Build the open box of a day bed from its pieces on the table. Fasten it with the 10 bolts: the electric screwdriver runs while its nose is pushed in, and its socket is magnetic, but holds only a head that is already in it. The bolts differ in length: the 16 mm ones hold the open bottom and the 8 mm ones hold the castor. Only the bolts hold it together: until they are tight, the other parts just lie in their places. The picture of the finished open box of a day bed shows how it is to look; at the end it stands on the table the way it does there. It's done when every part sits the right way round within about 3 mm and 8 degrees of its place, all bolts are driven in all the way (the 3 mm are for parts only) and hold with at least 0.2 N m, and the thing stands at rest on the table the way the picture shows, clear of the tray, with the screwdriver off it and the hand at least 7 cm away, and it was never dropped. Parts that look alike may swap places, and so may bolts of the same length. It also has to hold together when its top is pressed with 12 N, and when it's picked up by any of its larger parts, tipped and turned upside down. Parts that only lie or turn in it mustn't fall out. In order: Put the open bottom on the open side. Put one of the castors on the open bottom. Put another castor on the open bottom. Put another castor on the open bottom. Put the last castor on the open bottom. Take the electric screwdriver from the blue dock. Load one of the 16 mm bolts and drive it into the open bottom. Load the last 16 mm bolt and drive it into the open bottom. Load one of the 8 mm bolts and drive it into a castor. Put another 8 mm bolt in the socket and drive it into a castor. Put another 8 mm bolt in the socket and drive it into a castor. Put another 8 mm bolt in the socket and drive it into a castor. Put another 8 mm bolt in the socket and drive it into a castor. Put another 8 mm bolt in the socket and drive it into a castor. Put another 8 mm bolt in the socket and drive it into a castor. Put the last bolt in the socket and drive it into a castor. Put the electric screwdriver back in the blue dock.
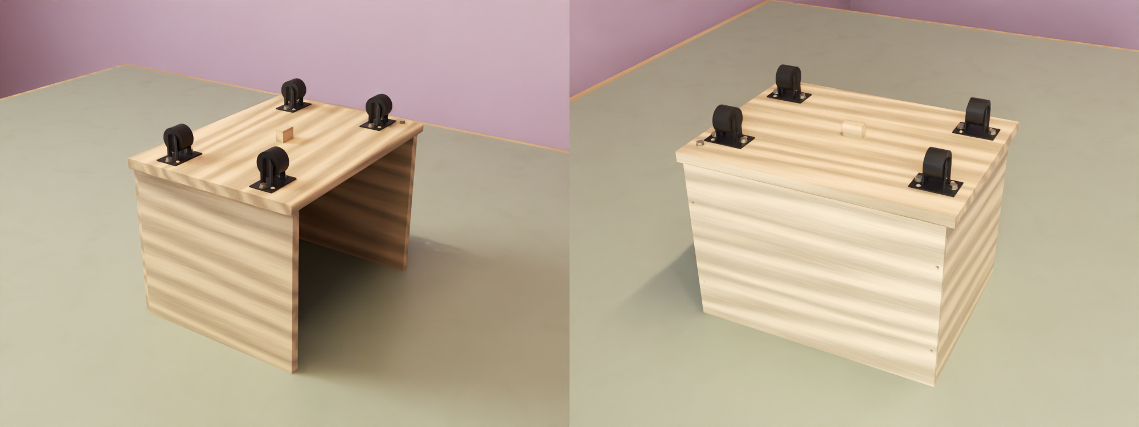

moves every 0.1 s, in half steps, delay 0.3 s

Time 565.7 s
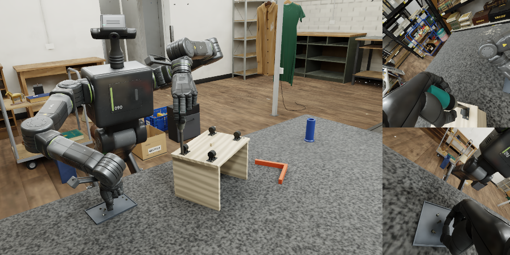C521 R427649455497600497464502593000t518539607i519552608m507544566r490541559l478541554e373586470 L490583476499600499492501600041t515484624i525429626m507428625r489457557l478460553e517538566

Ri501496497 L505510503t499498500r500501507l500500502
L507510505r500501507l501501503
L507510505i500502500m500501500r500501504
L507510505t500499500i500506500m500505500r500500498
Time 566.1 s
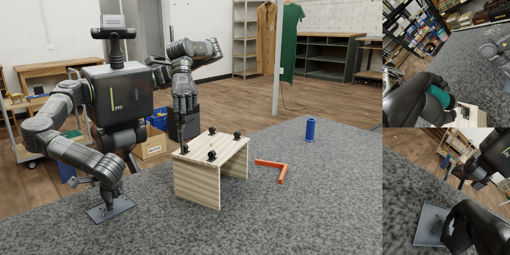C521 R427649455497600497464502593000t518539607i519552608m507544566r490541559l478541554e373586470 L491583476499600499492501600042t515484624i524427626m506427625r490459565l478460557e517538566

Lr500500496
Lt501500500i500506500m500505500
Li500506500m500505500
Li500506500m500505500
